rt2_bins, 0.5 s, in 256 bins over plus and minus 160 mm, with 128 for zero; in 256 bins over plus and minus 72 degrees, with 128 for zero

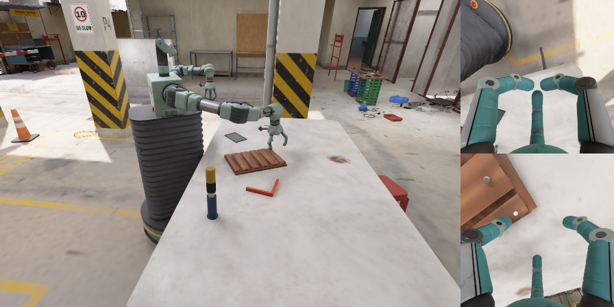R 612 -361 47, 19 10 -98, 88 42 21, 90, tips 0 -53 146, 46 26 147, -46 26 147. L 415 339 170, 0 0 -100, 31 95 0, 12, tips 0 14 132, 12 -7 132, -12 -7 132. Base. Camera -172 -1520 702, 33 82 -47, 93 -38 0

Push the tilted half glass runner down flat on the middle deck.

0 128 128 126 128 128 128 94 128 128 128 128 128 128 128 128 128 128 128 128 128 128 128 233 128 128 128 128 128 128 128 128 128 128 128 128
